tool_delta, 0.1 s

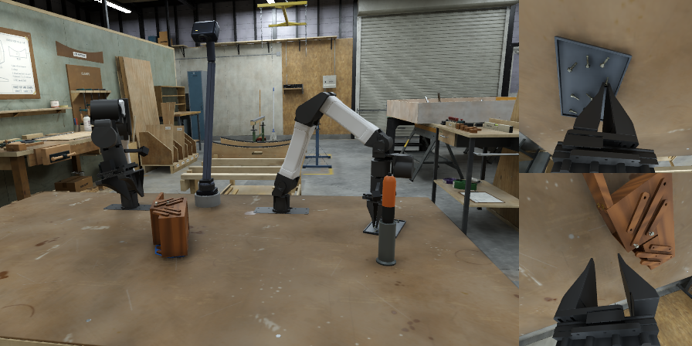R -366 269 1010, 21 97 -8, 96 -22 -17, 40. L 347 404 1072, 0 100 0, -87 0 50, 6. Camera 419, -1 21 98, 100 3 0

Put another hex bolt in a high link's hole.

R500500500 L500498493502500500494
